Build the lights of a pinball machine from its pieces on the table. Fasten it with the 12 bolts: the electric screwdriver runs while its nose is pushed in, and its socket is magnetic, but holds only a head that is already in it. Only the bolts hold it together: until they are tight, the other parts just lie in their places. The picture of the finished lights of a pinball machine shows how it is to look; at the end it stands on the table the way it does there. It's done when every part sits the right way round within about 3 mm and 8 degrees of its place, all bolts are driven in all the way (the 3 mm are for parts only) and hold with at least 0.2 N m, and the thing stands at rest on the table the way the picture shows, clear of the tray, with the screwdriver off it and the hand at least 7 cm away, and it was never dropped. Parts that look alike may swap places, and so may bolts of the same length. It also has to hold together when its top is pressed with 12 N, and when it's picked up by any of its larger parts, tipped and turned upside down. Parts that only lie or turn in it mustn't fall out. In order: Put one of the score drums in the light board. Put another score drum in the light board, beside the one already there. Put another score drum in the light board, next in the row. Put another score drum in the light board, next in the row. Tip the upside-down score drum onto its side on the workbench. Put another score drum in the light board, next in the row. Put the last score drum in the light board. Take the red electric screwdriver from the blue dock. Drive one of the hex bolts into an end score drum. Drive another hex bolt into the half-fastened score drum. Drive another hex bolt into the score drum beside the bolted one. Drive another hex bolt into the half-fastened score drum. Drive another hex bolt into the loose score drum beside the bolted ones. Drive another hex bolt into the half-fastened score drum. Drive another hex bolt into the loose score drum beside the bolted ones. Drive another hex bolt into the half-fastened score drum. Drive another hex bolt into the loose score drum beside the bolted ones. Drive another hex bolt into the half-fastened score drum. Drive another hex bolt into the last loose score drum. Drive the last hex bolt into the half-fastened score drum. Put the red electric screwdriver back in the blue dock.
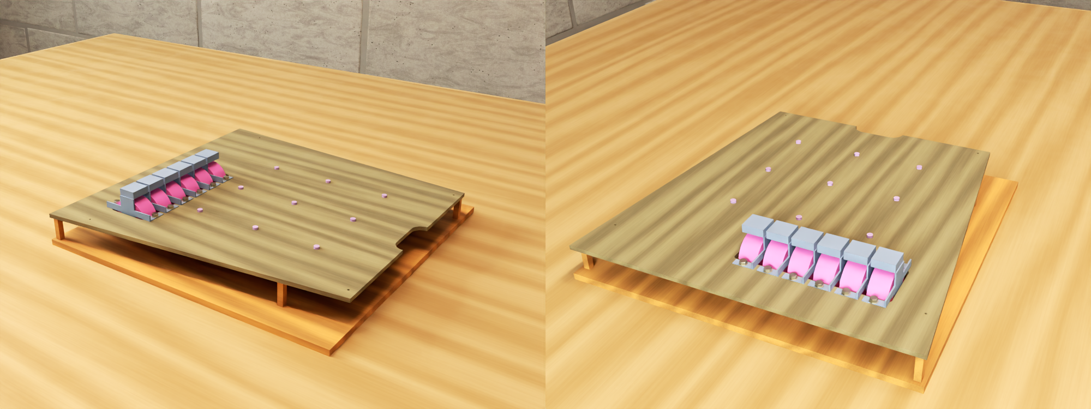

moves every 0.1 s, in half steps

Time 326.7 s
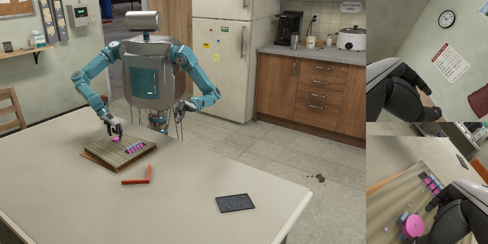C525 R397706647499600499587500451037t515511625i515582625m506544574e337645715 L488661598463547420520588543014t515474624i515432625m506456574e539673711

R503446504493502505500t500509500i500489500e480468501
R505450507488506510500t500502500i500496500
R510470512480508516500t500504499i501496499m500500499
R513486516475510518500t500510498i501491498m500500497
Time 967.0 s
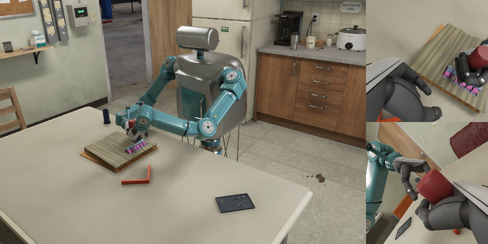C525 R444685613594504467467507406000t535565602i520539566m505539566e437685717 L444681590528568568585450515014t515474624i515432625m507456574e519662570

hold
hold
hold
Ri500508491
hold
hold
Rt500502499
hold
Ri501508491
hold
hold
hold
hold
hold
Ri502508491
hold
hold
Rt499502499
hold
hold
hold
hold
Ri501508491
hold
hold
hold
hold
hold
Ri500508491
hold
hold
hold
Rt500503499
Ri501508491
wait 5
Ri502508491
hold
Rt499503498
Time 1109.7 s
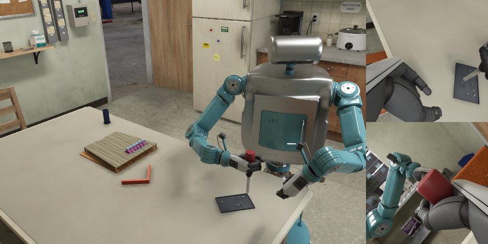C525 R575669511598502518518506402000t535566601i520539566m506539565e511682596 L586682485491568573566450555014t515474624i515432625m507456574e661662504

B498490493
B494477485
B491464477
B489454470
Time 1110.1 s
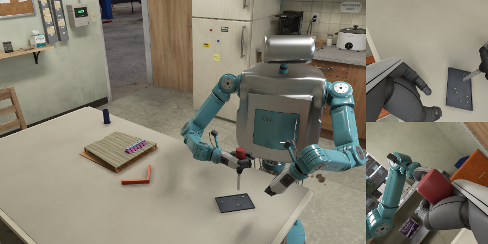C525 R563669518599502514514506401000t535565602i520539566m506539565e503682606 L573682491494568573569450552014t515474624i515432625m507456574e649662508

B487447465
B485443462
Ri500508490m499508492 B485442461
B486444463
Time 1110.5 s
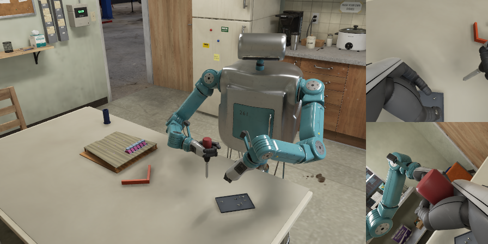C525 R532669540600502502502506400000t535565602i520539566m505539565e483682634 L539682513502568573574450544014t515474624i515432625m507456574e616662520

B487449467
Rm500508492 B490458472
Rt500502499 B493470479
Ri502508491 B496482488
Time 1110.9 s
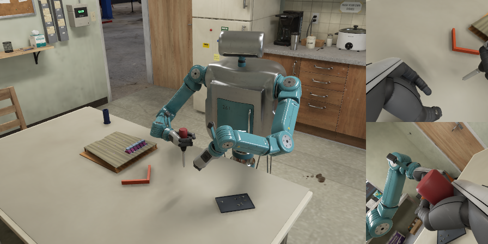C525 R510669560600502493493506400000t534565602i519539566m505539565e469682658 L515681532509568573578450537014t515474624i515432625m507456574e592662532

Rm501508492 B498492495
B500491494
B501480487
B501466479
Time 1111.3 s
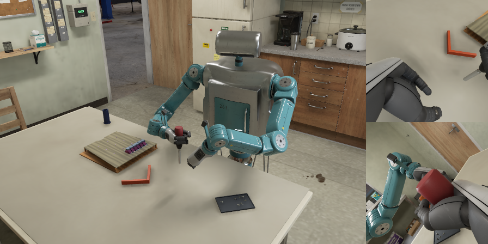C525 R505669564600502491491506401000t535565602i520539566m506539565e465682664 L508682536510568573579450535014t515474624i515432625m507456574e585662535

B500454471
Rt499502498 B500445466
B500440464
B500439463
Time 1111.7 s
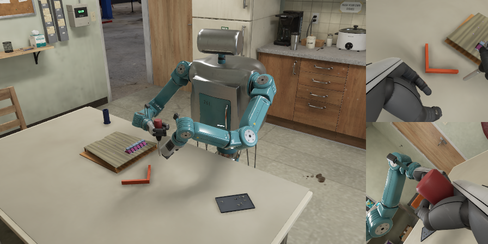C525 R477669586598502481481506402000t535565602i520539566m506539565e449682688 L479682557518568571582450527014t515474624i515432625m507456574e555662548

Rt499502499 B500441463
B500446466
B501454471
B501464477
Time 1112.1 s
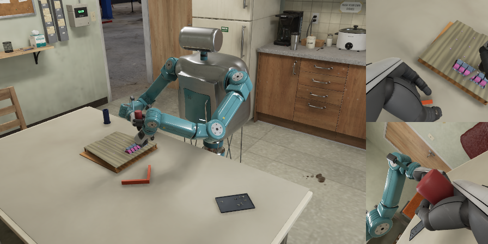C525 R452669611596502471471506405000t535565602i520539566m506539565e435682716 L450682583525568569584450519014t515474624i515432625m507456574e525662565

B500476485
B500489493
hold
hold
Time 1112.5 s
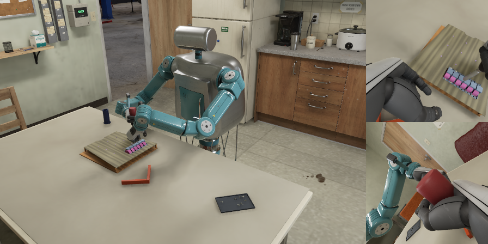C525 R446669618595502468468506406000t535565602i520539566m506539565e431682724 L443681590527568568585450516014t515474624i515432625m507456574e518662570

hold
hold
hold
hold
hold
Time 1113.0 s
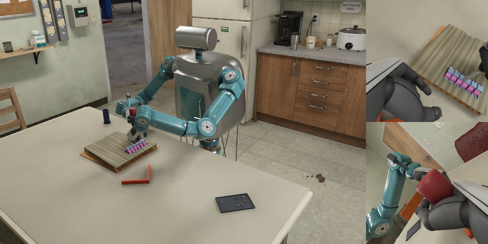C525 R446669618595502468468506405000t535565602i520539566m506539565e432682723 L443682589527568568585450516014t515474624i515432625m507456574e518662570

hold
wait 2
Ri501509491
hold
hold
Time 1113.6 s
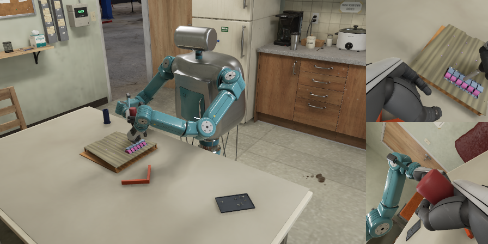C525 R446669618595502468468506405000t534565602i520539566m506539565e432682723 L443682589527568568585450516014t515474624i515432625m507456574e518662570

hold
hold
hold
hold
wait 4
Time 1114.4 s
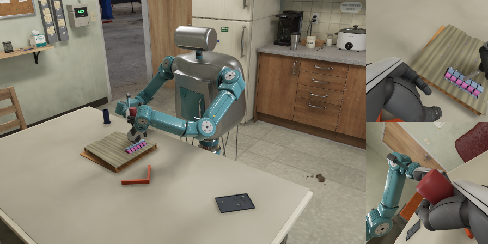C525 R446669618595502468468506405000t534565602i520539566m505539565e432682723 L443682589527568568585450516014t515474624i515432625m507456574e518662570

hold
Rm500508492
Rt500502499
hold
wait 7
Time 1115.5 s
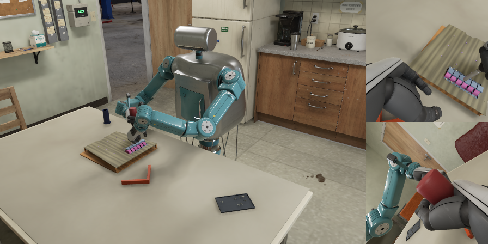C525 R446669618595502468468506405000t535565602i520539566m505539565e432682723 L443682589527568568585450516014t515474624i515432625m507456574e518662570

hold
hold
hold
hold
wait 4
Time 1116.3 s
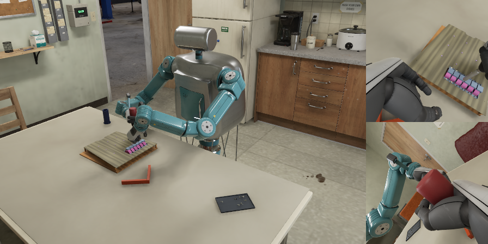C525 R446669618595502468468506405000t535565602i520539566m505539565e432682723 L443682589527568568585450516014t515474624i515432625m507456574e518662570

hold
hold
hold
Rm500508493
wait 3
Ri502508491
hold
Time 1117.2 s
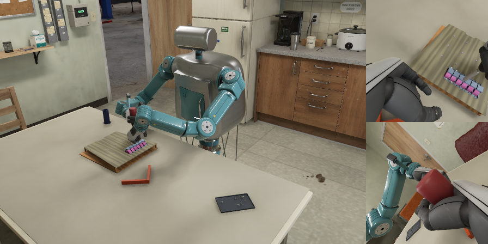C525 R446669618595502468468506405000t535565602i520539566m505539566e432682723 L443682589527568568585450516014t515474624i515432625m507456574e518662570

hold
Rt499503498
hold
Rm500508492
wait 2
Rt499502499
hold
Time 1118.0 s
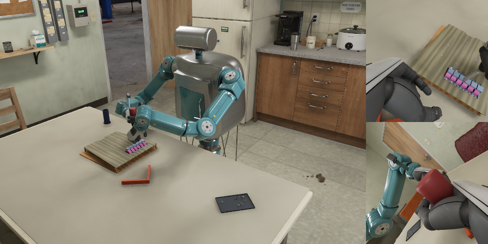C525 R446669618595502468468506405000t535566602i521539566m505539566e432682723 L443682589527568568585450516014t515474624i515432625m507456574e518662570

Ri501509491
hold
hold
hold
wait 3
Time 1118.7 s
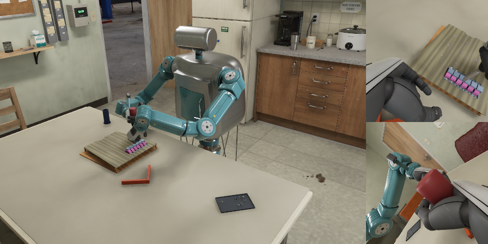C525 R446669618595502468468506405000t535565602i520539566m505539566e432682723 L443682589527568568585450516014t515474624i515432625m507456574e518662570

hold
hold
hold
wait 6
Ri501509491
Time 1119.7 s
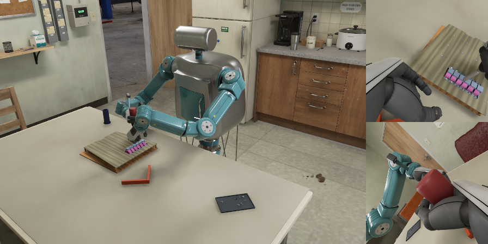C525 R446669618595502468468506405000t535565602i520539566m505539566e432682723 L443682589527568568585450516014t515474624i515432625m507456574e518662570

hold
hold
Rt499502499
R502504500
R504522499
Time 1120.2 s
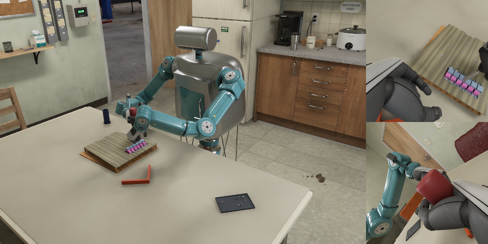C525 R446670618595502468468506406000t535565602i520539566m505539566e432682723 L443682589527568568585450516014t515474624i515432625m507456574e518662570

R506538501
R504546501502502502500
R504542501
R502528500
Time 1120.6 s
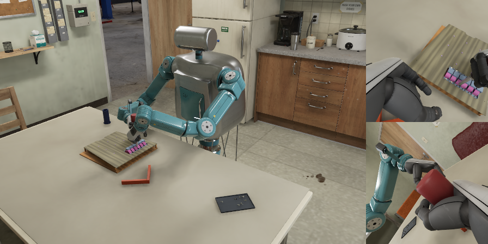C525 R447679618594502467467507406000t534565602i520539566m505539566e435685724 L443682589527568568585450516014t515474624i515432625m507456574e518662570

R502514500
R500508500
R500506500
R500504500
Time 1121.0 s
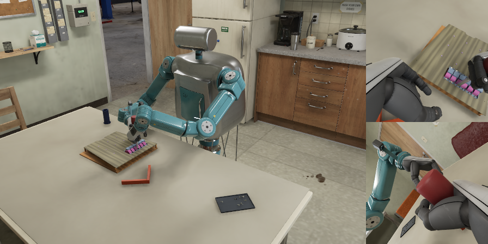C525 R447681618594502467467507406000t534565602i520539566m505539566e436686723 L443682589527568568585450516014t515474624i515432625m507456574e518662570

hold
Ri501508491
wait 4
Rm500507491
Rt499502498
hold
hold
Rm500508492
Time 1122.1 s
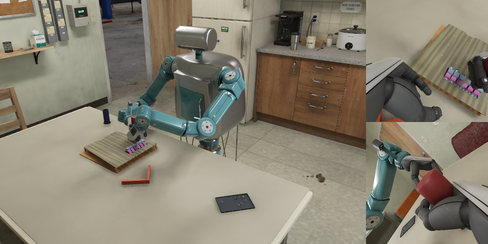C525 R447681618594502467467507406000t534566601i520539566m505539565e436686723 L443682589527568568585450516014t515474624i515432625m507456574e518662570

hold
hold
R500498500500500500500
Rt499501499
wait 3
Rt499502500
hold
Rm501508493
Ri502508491
Rt500502499
hold
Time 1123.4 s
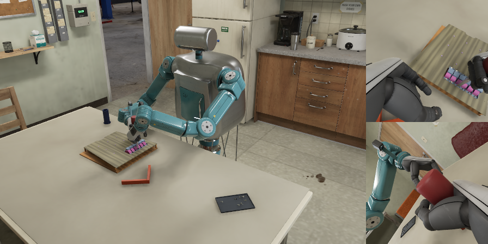C525 R447681618594502467467507406000t535565602i520539566m506539565e436686723 L443682589527568568585450516014t515474624i515432625m507456574e518662570

hold
Rt499502498m500508492
hold
hold
hold
Ri501508491
hold
Rm499508492
hold
hold
hold
hold
hold
Ri501508491
hold
Rm501508492
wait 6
Rm500508492
hold
R500500500
R498502498
R498504498
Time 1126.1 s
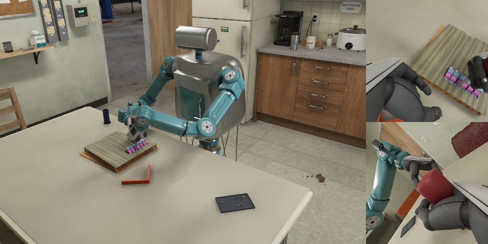C525 R447681617594502467467507406000t534565602i520539566m506539565e436686723 L443682589527568568585450516014t515474624i515432625m507456574e518662570

hold
R500502500
hold
Rt500502499
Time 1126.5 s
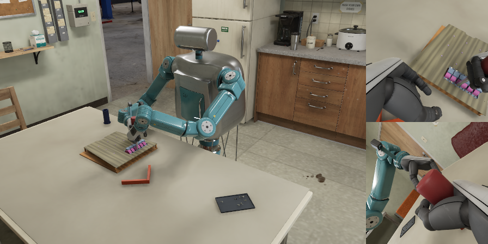C525 R447682617594502467467507406000t534565602i520539566m506539565e437686723 L443682589527568568585450516014t515474624i515432625m507456574e518662570

R502500502
R502502502
R500502500
hold
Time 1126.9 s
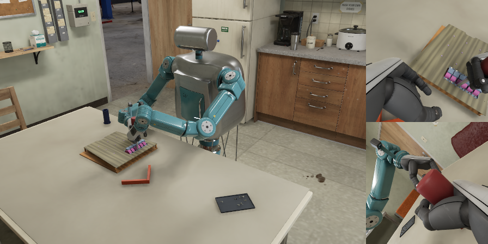C525 R447683617594502467467507406000t535565602i520539566m506539565e437686723 L443682589527568568585450516014t515474624i515432625m507456574e518662570

hold
R500500500
hold
hold
Rm499508492
hold
hold
Rm500508492
hold
hold
Rt499503498
hold
Rm501508492
hold
hold
hold
Rt499502499
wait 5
Rm500508492
hold
Ri500508491
hold
hold
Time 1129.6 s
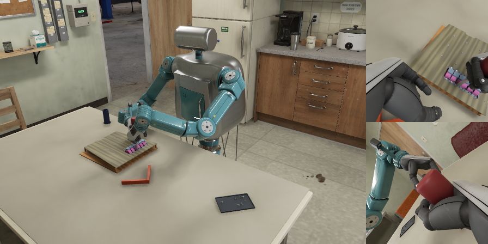C525 R447683617594502467467507406000t534565602i520539566m505539565e437686723 L443682589527568568585450516014t515474624i515432625m507456574e518662570

hold
Ri501508491
hold
hold
Ri502508491
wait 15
Rt499501498
Rm499508492
hold
hold
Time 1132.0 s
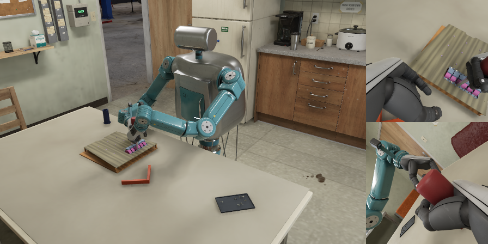C525 R447683617594502467467507406000t534565601i520539566m505539565e437686723 L443682589527568568585450516014t515474624i515432625m507456574e518662570

hold
Rt500502500m500508492
hold
R500500498m501508492
R500502498
R500502500
R500502500
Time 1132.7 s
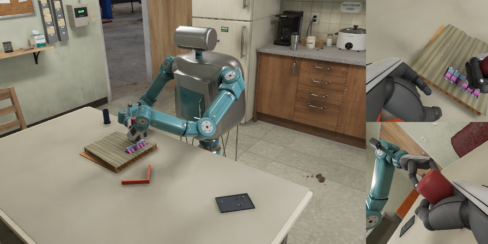C525 R447683617594502467467507406000t535565602i520539566m506539565e437686723 L443682589527568568585450516014t515474624i515432625m507456574e518662570

hold
Ri501508491
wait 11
Ri500508491
hold
hold
hold
hold
Ri501508491
hold
Rm499508492
hold
Rt499502498
Ri502508491
hold
Rm500508492
Rt499502499
R502502500m501508492
hold
R502504502
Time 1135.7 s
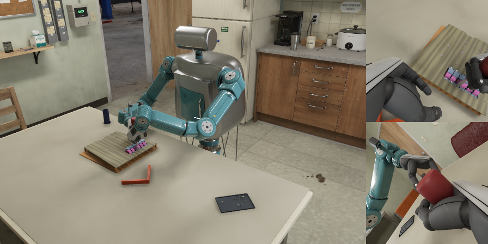C525 R447683617594503467467507406000t534565601i520539566m506539565e437686723 L443682589527568568585450516014t515474624i515432625m507456574e518662570

hold
R502506500
Rt499502500
Ri501508491
R500504500
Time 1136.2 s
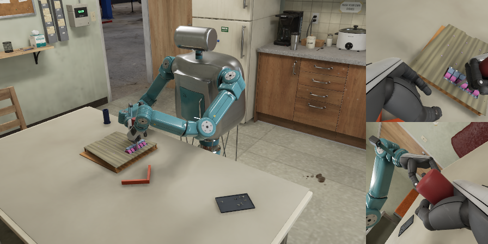C525 R447684617594503467467507406000t534565603i520539566m506539565e437686723 L443682589527568568585450516014t515474624i515432625m507456574e518662570

hold
R500506500t499502498
hold
hold
hold
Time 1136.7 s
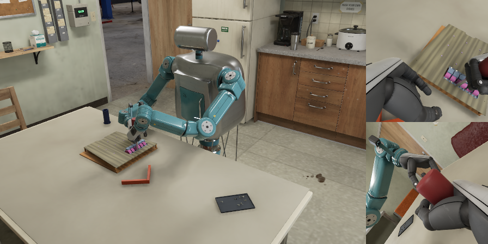C525 R447684617594504467467507406000t534565602i520539566m506539565e437686723 L443682589527568568585450516014t515474624i515432625m507456574e518662570

Rm499508492
R500506500
Ri500508491
hold
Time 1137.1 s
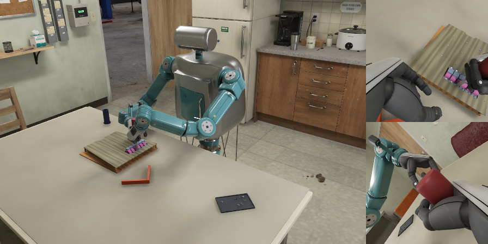C525 R447684617594504467467507406000t534565602i520539566m505539565e437687723 L443681589527568568585450516014t515474624i515432625m507456574e518662570

R500506500
hold
R500506500m500508492
Ri501508491
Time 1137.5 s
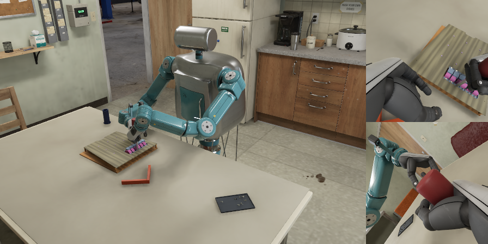C525 R447684617594504467467507406000t534565602i520539566m505539565e437687723 L443681589527568568585450516014t515474624i515432625m507456574e518662570

R500508500
Rt500502498m501508492
hold
hold
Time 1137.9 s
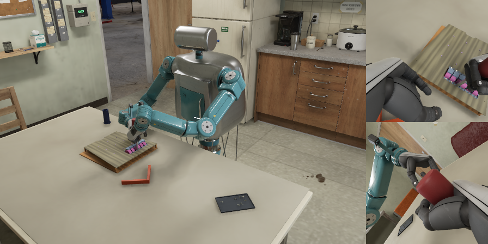C525 R447685617594504467467507406000t535566601i520539566m506539565e437687723 L443681589527568568585450516014t515474624i515432625m507456574e518662570

Ri502508491
hold
Rt500501500
hold
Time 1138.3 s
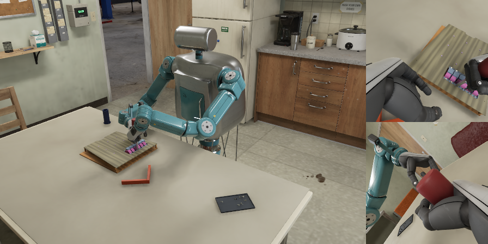C525 R447685617594504467467507406000t535566601i521539566m506539565e437687723 L443682589527568568585450516014t515474624i515432625m507456574e518662570

R500506500
hold
Rt499502499m499508492
hold
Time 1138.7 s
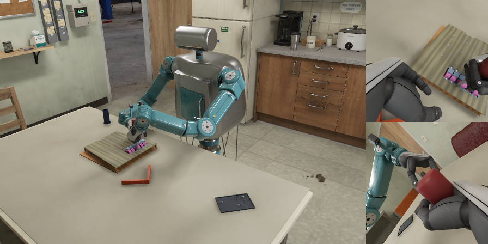C525 R447685617594504467467506406000t535565602i521539566m506539565e437687722 L443681589527568568585450516014t515474624i515432625m507456574e518662570

Ri500508491
hold
hold
hold
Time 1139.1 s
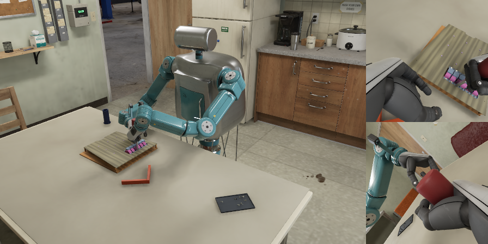C525 R447685617594504467467507406000t535565602i520539566m505539565e437687722 L443681589527568568585450516014t515474624i515432625m507456574e518662570

hold
hold
hold
hold
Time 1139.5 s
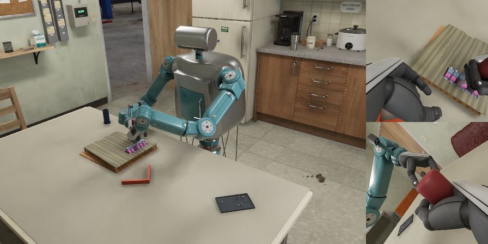C525 R447685617594504467467507406000t535565602i520539566m505538565e437687722 L443681589527568568585450516014t515474624i515432625m507456574e518662570

Rm501508493
hold
Ri502509491
hold
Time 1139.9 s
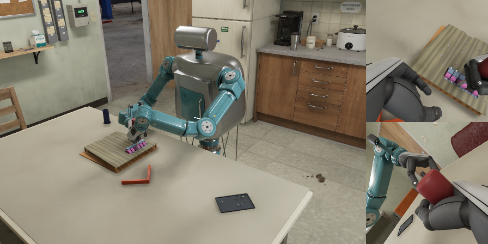C525 R447685617594504467467507406000t535565602i520539566m506539565e437687722 L443681589527568568585450516014t515474624i515432625m507456574e518662570

hold
hold
hold
hold
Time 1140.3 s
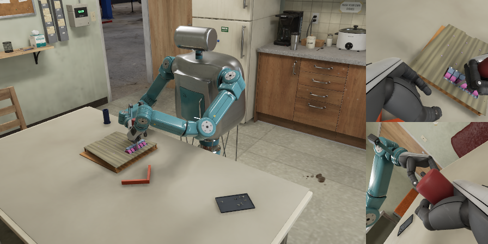C525 R447685617594504467467506406000t535565602i521539566m506539565e437687722 L443681589527568568585450516014t515474624i515432625m507456574e518662570

Rm499508492
hold
Ri501508491
hold
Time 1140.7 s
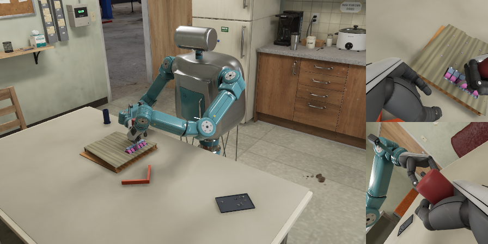C525 R447685617594504467467507406000t535565602i520539566m505539565e437687722 L443681589527568568585450516014t515474624i515432625m507456574e518662570

hold
Rt499502498
hold
hold
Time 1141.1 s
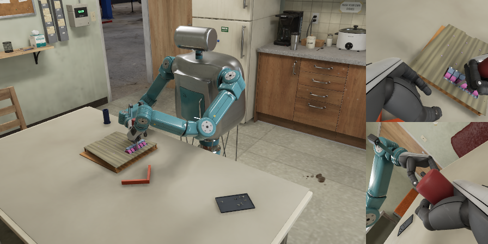C525 R447685617594504467467507406000t535565601i520539566m505539565e437687722 L443681589527568568585450516014t515474624i515432625m507456574e518662570

hold
Rt499502499i500509491
hold
Rm500508493
hold
hold
hold
Rt499502500i502508491m501508492
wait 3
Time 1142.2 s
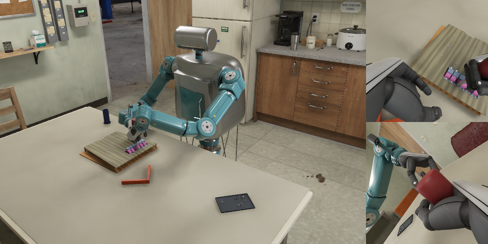C525 R447685617594504467467507406000t534565603i520539566m506539565e437687722 L443681589527568568585450516014t515474624i515432625m507456574e518662570

hold
Rt499502498
hold
hold
Rm499508492
hold
hold
hold
Rt500502498
hold
Ri501509491
hold
hold
hold
Rm500508493
hold
Rt499502500
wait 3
R500500500
R500490500t499502498
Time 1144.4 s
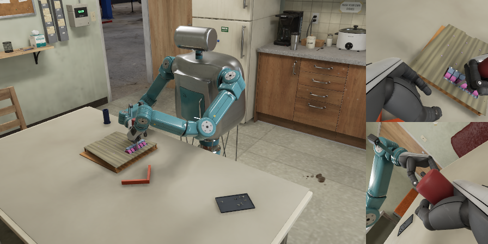C525 R447685617594504467467507406000t535565602i520539566m505539566e437687723 L443681589527568568585450516014t515474624i515432625m507456574e518662570

R500468500
R500440500m501508492
R499432518498494498500
R496442547498482500500
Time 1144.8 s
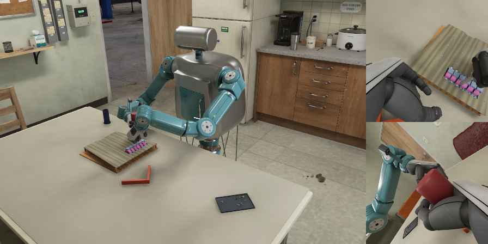C525 R447675618595502469469507405000t534565602i520539566m506539566e434684724 L443681589527568568585450516014t515474624i515432625m507456574e518662570

R494458562500474500500
R494474560500476500500m500508492
R497488541498482502500
R499496518
